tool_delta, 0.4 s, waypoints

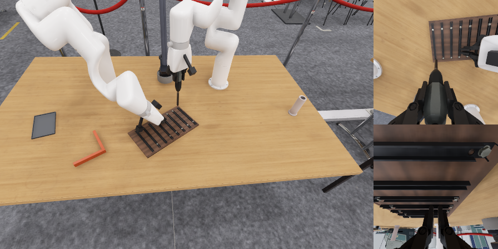R -85 712 627, 42 83 37, -65 0 76, 8. L -7 533 733, 0 100 2, -81 1 -58, 30. Camera 1514, 4 77 64, 100 -6 0

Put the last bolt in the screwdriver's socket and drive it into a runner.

R501500501500500500501 L499498512500500500470
